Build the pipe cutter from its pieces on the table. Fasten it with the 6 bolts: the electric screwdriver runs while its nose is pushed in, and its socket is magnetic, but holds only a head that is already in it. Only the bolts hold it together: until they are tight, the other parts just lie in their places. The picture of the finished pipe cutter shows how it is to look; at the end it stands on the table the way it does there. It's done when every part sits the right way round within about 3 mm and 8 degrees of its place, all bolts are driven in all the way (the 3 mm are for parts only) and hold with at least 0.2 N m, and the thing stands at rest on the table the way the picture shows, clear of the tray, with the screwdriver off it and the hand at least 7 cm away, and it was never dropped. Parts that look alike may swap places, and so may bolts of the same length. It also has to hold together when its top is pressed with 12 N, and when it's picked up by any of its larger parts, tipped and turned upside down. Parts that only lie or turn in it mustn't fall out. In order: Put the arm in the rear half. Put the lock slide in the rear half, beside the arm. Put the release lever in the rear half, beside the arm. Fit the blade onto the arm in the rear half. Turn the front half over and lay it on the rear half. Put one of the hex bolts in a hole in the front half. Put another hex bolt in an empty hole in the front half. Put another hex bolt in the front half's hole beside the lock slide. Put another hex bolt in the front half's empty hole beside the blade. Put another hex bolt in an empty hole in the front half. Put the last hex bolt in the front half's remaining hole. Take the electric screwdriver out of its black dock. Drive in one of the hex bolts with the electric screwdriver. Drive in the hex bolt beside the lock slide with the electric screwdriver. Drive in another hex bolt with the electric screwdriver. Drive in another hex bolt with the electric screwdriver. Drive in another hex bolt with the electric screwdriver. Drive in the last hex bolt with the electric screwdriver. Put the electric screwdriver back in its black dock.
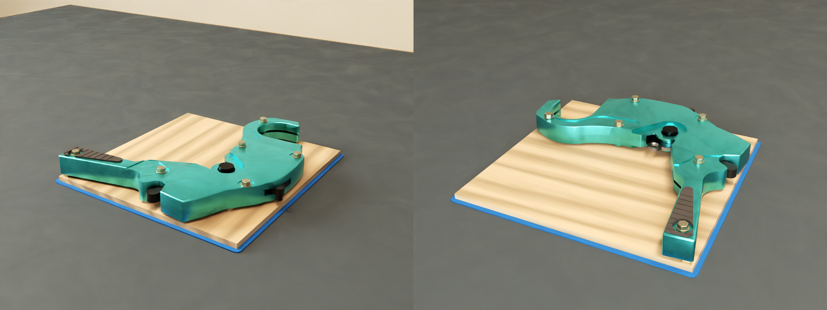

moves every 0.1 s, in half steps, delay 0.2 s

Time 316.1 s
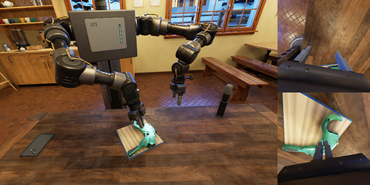C528 R499629383524596489543500590008e433535364 L554608415500600500508500400080e597517451

R499502498
R500502500
R500502500
R500502500
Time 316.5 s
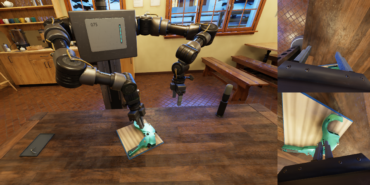C528 R499630382524596489543500590008e433536365 L554608415500600500508500400080e597517451

R502502499
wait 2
R503504498498498497500
R502504499492498486500
R501506502486500473500e458516485
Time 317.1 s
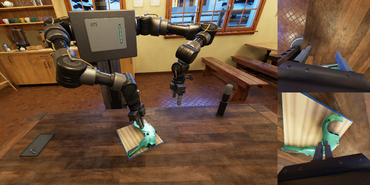C528 R499630382524596489543500590008e433536365 L554608415500600500508500400080e597517451

R500506500484500467500
R500506500484500464500
R498508501484500464500
R498508501485500468500
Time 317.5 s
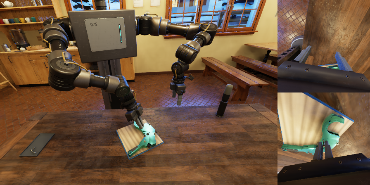C528 R498630383542588480542500591008e422540361 L554608415500600500508500400080e597517451

R500508500491500482500
hold
hold
hold
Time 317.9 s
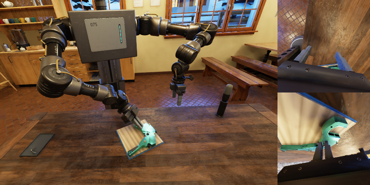C528 R498631383557577473542500591008e416544360 L554608415500600500508500400080e597517451

hold
hold
hold
hold
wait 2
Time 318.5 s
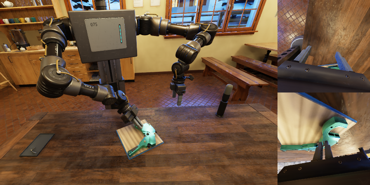C528 R498631383557577473542500591008e416544360 L554608415500600500508500400080e597517451

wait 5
R502498499500500500515
R502498499500500500505
hold
hold
hold
hold
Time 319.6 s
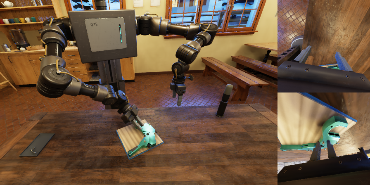C528 R498631383557577473542500591013e416543360 L554608415500600500508500400080e597517451

hold
hold
hold
R497494502
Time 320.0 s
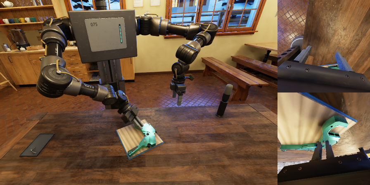C528 R498631383557577473542500591013e416543360 L554608415500600500508500400080e597517451

R489484506499500498504e497488492
R487470506
R487458506500500500507
R489456506
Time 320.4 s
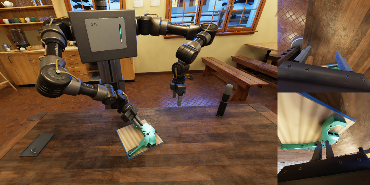C528 R496629384558577473542500591016e415541359 L554608415500600500508500400080e597517451

R492464506e497482490
R495478504
hold
hold
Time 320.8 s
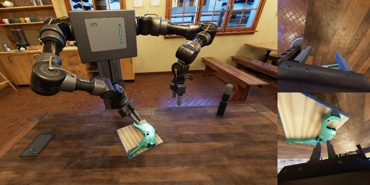C528 R494620385558577473542500591020e413538357 L554608415500600500508500400080e597517451

hold
hold
hold
hold
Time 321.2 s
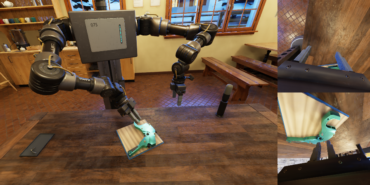C528 R494620385558577473542500591020e413538357 L554608415500600500508500400080e597517451

hold
hold
hold
hold
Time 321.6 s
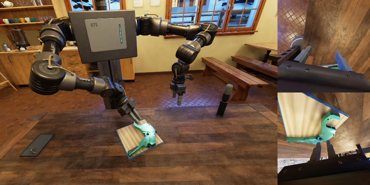C528 R494620385558577473542500591020e413538357 L554608415500600500508500400080e597517451

hold
hold
hold
hold
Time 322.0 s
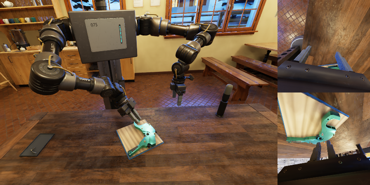C528 R494620385558577473542500591020e413538357 L554608415500600500508500400080e597517451

hold
hold
hold
hold
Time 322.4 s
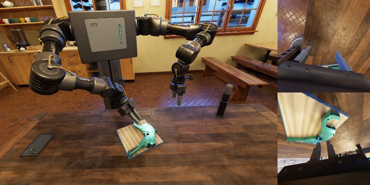C528 R494620385558577473542500591020e413538357 L554608415500600500508500400080e597517451

hold
hold
hold
hold
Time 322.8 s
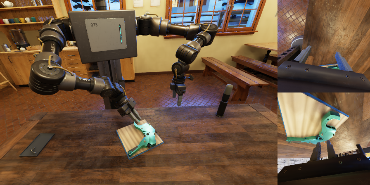C528 R494620385558577473542500591020e413538357 L554608415500600500508500400080e597517451

hold
hold
hold
hold
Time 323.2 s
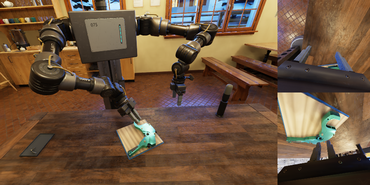C528 R494620385558577473542500591020e413538357 L554608415500600500508500400080e597517451

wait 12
R494500499503502500500
R473500495510506500500
R447502491517510499500e442496485
R422504485526514497500
R404504479532518498500e393486480
R397504479536520500500
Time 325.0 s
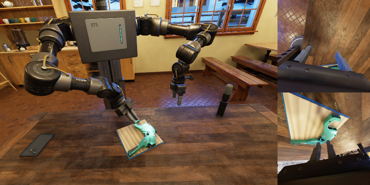C528 R487620384556579477547492588020e402537354 L554608415500600500508500400080e597517451

R395502481534520501500e386476491
R397504482535522503500
R398502481535522503500
R398502481534522504500e401466510
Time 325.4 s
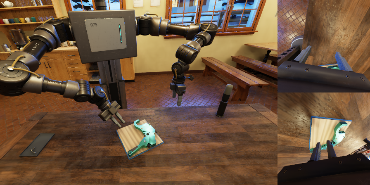C528 R465621379553584489560471575020e377533351 L554608415500600500508500400080e597517451

R395502481533522507500
R395506483535522508500
R394508482533522510500
R394506482531522511500e412482534
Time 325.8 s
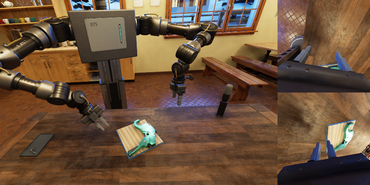C528 R443621374549587502572458554020e356526354 L554608415500600500508500400080e597517451

R394504482531522511500
R394504482533524512500
R398502481531524514500
R400500482530522515500e458472521
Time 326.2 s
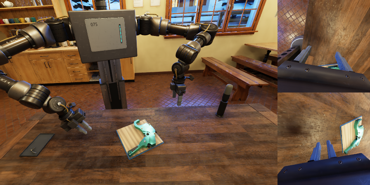C528 R420623370544589515583454530020e339522361 L554608415500600500508500400080e597517451

R399498485530522515500
R398502486529522518500
R398504486529522518500e473498521
R396504485528522519500
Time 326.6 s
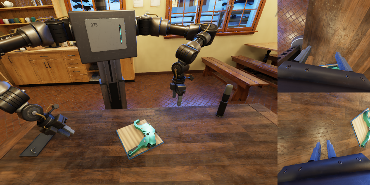C528 R398622366538588528591459505020e330517366 L554608415500600500508500400080e597517451

R392504483527524522500
R397500479526522523500
R399498478526522523500
R400500480526520523500
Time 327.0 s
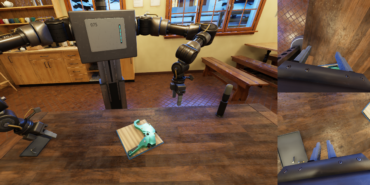C528 R376623363531586540595474482020e327517368 L554608415500600500508500400080e597517451

R404508482524520524503
R426530484518514519500e541542478
R453548489511508514506
R479554496506504508500
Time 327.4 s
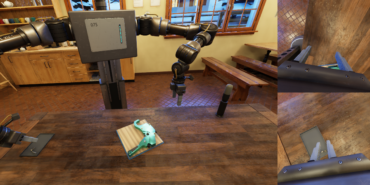C528 R355624358524583551593495464020e333521365 L554608415500600500508500400080e597517451

R494548499
R501528502
hold
R500500500
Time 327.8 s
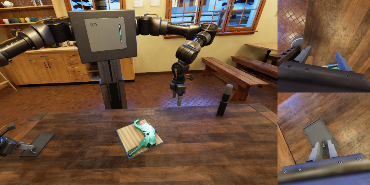C528 R351634357522582553592500461026e340529363 L554608415500600500508500400080e597517451

hold
hold
hold
hold
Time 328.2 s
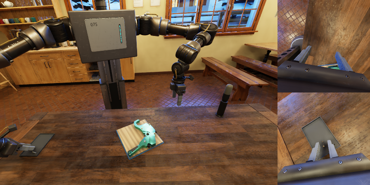C528 R351634357522582553592500461026e339529363 L554608415500600500508500400080e597517451

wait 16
R500500500500500500490
R498502501500496500500
R497506502500494500486
R497508502500494500500
R497510502500494500500
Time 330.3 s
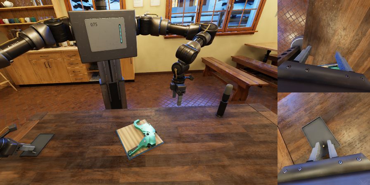C528 R351635357521582553593500463012e340530363 L554608415500600500508500400080e597517451

R497512502
R498514501
R500510500
hold
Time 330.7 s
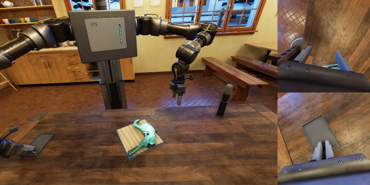C528 R350637358519582554594500466012e342532362 L554608415500600500508500400080e597517451

hold
R500500500500500500488
hold
hold
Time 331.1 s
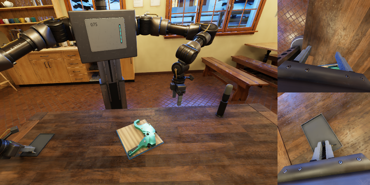C528 R350638358519582554594500466009e343532362 L554608415500600500508500400080e597517451

hold
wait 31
R500486500
R498464501
R509446505498498497500
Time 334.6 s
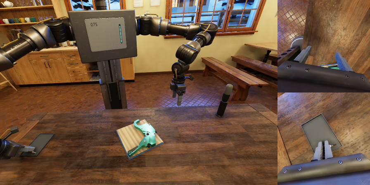C528 R350637358519582554594500466008e342531362 L554608415500600500508500400080e597517451

R526440510495492494500
R555454518489484489500
R583478524482478481500
R599492526480474478500
